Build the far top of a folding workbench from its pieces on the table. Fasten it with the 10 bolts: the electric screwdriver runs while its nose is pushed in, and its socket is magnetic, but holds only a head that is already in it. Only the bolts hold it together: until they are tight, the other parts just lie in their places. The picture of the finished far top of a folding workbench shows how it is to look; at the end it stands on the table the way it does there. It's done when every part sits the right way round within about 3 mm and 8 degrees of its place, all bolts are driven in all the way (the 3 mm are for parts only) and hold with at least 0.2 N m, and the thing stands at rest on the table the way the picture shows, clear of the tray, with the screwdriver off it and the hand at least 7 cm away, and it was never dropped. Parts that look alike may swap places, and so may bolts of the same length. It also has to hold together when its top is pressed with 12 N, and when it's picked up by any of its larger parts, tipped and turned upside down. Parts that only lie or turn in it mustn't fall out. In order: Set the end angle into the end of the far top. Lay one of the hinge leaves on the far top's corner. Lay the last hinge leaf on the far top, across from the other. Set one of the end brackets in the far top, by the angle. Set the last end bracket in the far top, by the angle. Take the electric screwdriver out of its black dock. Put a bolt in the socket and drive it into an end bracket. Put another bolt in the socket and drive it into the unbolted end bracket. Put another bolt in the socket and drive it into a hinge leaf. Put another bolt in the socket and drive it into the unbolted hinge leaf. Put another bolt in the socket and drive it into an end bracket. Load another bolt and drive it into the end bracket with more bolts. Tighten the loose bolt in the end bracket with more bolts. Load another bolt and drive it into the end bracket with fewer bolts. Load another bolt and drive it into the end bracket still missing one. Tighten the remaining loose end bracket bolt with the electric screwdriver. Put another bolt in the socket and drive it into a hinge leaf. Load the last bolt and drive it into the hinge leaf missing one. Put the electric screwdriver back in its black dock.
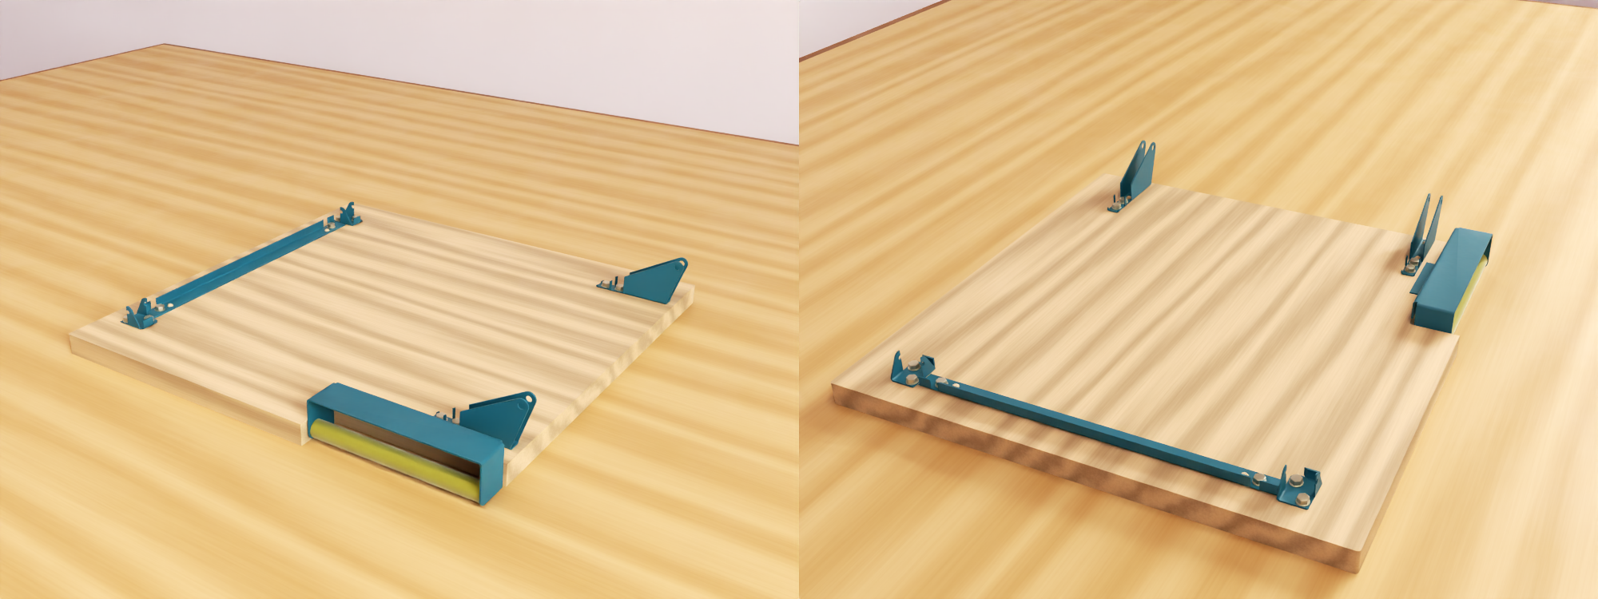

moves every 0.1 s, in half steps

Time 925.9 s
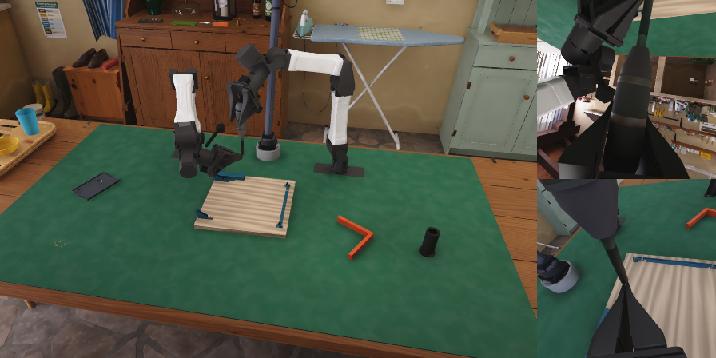C535 R477688554587546520523498403001 L474653544452549427584501446035

L506482501
R502480498502502483500 L504486499
R502478498507504468500 L501490496499498504500
R504480499511502457500 L495492497498510502500
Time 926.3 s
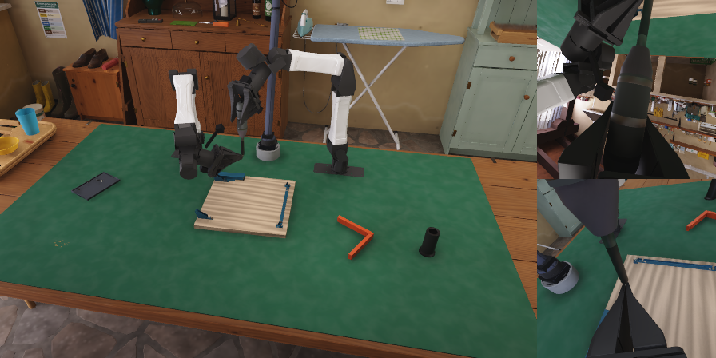C535 R477688554589542520523498403001 L474653544453549427584502446035

R506480501514502450500 L488492503498532502500
R506480499511502457500 L485492507499552504500
L484490510499562506500
R501476494506506480500 L484488512499564506500
